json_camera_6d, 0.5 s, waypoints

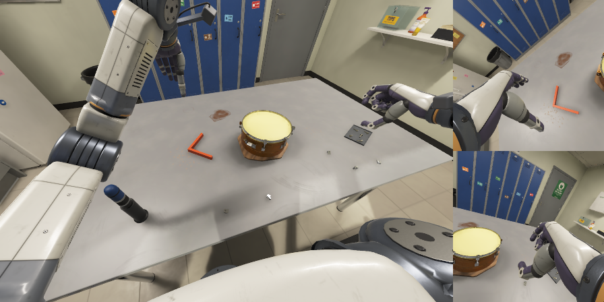R 407 -115 451, -30 22 93, 9 -96 25, 34, tips 16 11 118, 16 75 108, 6 43 74, -10 40 66, -21 39 60. L -143 -209 474, 0 68 74, 30 70 -65, 96, tips 15 12 123, 21 -106 124, 4 -106 125, -13 -107 122, -28 -104 102. Base. Head -17 48. Camera 555, 0 -67 -74
{"right": {"position": [0.407, -0.115, 0.451], "rotation": [-0.950, -0.162, -0.268, 0.092, -0.963, 0.254], "gripper": 0.034, "thumb": [0.016, 0.011, 0.118], "index": [0.016, 0.075, 0.108], "middle": [0.006, 0.043, 0.074], "ring": [-0.010, 0.040, 0.066], "little": [-0.021, 0.039, 0.060]}, "left": {"position": [-0.143, -0.209, 0.474], "rotation": [0.955, -0.220, 0.201, 0.297, 0.704, -0.645], "gripper": 0.096, "thumb": [0.015, 0.012, 0.123], "index": [0.021, -0.106, 0.124], "middle": [0.004, -0.106, 0.125], "ring": [-0.013, -0.107, 0.122], "little": [-0.028, -0.104, 0.102]}, "base": [0.000, 0.000, 0.000], "head": [-0.301, 0.831]}

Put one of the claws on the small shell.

{"right": {"position": [0.430, -0.083, 0.525], "rotation": [-0.705, -0.674, -0.220, 0.685, -0.728, 0.034], "gripper": 0.014, "thumb": [0.017, 0.024, 0.106], "index": [0.018, 0.060, 0.105], "middle": [0.006, 0.043, 0.072], "ring": [-0.010, 0.040, 0.064], "little": [-0.021, 0.039, 0.058]}, "left": {"position": [-0.143, -0.209, 0.474], "rotation": [0.955, -0.219, 0.201, 0.298, 0.704, -0.645], "gripper": 0.096, "thumb": [0.015, 0.012, 0.123], "index": [0.021, -0.106, 0.124], "middle": [0.004, -0.106, 0.125], "ring": [-0.013, -0.107, 0.122], "little": [-0.028, -0.104, 0.102]}, "base": [0.000, 0.000, 0.000], "head": [-0.301, 0.831]}
